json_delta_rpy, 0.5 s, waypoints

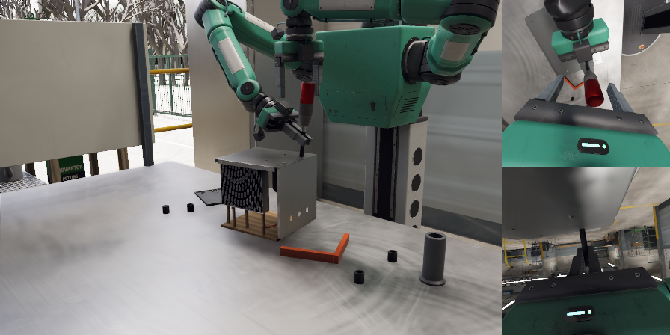R 498 110 232, -6 87 -49, -99 -9 -4, 10. L 504 98 352, -1 -1 -100, -94 33 0, 86. Camera 1343 864 438, -64 -73 -24, -75 67 -3

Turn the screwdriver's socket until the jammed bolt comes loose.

{"right": {"position": {"x": -2.0, "y": -0.6, "z": -0.8}, "rotation": {"roll": -0.4, "pitch": -0.3, "yaw": 21.1}, "grip": 0.00}, "left": {"position": {"x": 0.6, "y": -0.9, "z": 0.7}}}
